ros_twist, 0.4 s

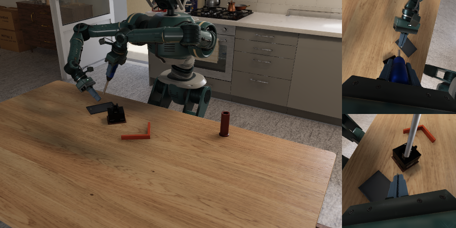R 426 -184 849, -14 68 -72, 89 40 20, 2. L 428 -69 1018, 0 -47 -88, -98 -16 8, 35. Base. Camera 1499 1044 1551, -73 -52 -45, -58 82 0

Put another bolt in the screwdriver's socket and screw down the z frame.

right_twist: {linear: {x: 0.007, y: 0.046, z: 0.036}, angular: {x: 0.34, y: 0.74, z: -0.56}}
right_gripper: {position: 0.000}
left_twist: {linear: {x: 0.000, y: 0.000, z: 0.000}, angular: {x: 0.00, y: 0.00, z: 0.00}}
left_gripper: {position: 0.000}
cmd_vel: {linear: {x: 0.000, y: 0.000}, angular: {z: 0.000}}
